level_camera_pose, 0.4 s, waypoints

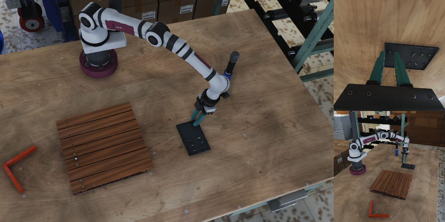R 215 1177 688, -22 97 -8, 35 1 -94, 22. Camera 1210, 7 85 52, 100 -8 0
R554794422478597492535501406022

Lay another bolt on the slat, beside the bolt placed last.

R554795422477597493532501405010
